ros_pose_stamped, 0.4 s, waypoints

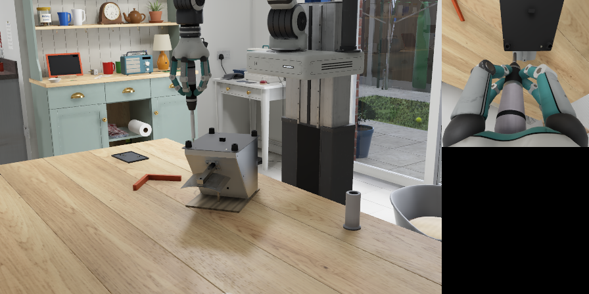R 580 195 362, 0 -1 -100, 32 95 -1, 24, tips 0 -23 146, 18 -1 144, 9 15 145, -12 15 146, -22 -6 146. Base. Camera 1339 1481 571, -54 -81 -24, -83 56 -2
pose: {position: {x: 0.5803, y: 0.1949, z: 0.3622}, orientation: {x: 0.160, y: 0.987, z: -0.004, w: 0.001}}
gripper: {position: 0.0242}
thumb: {thumb_x: 0.0000, thumb_y: -0.0235, thumb_z: 0.1462}
index: {index_x: 0.0183, index_y: -0.0010, index_z: 0.1445}
middle: {middle_x: 0.0093, middle_y: 0.0149, middle_z: 0.1452}
ring: {ring_x: -0.0125, ring_y: 0.0148, ring_z: 0.1459}
little: {little_x: -0.0220, little_y: -0.0063, little_z: 0.1461}
base: {forward: 0.0000, left: 0.0000, turn_left: 0.000}

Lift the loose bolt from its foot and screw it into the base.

pose: {position: {x: 0.5817, y: 0.1962, z: 0.3500}, orientation: {x: 0.162, y: 0.987, z: 0.000, w: 0.004}}
gripper: {position: 0.0092}
thumb: {thumb_x: -0.0020, thumb_y: -0.0005, thumb_z: 0.1322}
index: {index_x: -0.0027, index_y: -0.0119, index_z: 0.1345}
middle: {middle_x: 0.0005, middle_y: 0.0080, middle_z: 0.1396}
ring: {ring_x: -0.0045, ring_y: -0.0033, ring_z: 0.1349}
little: {little_x: 0.0139, little_y: 0.0006, little_z: 0.1211}
base: {forward: -0.0002, left: 0.0000, turn_left: 0.000}
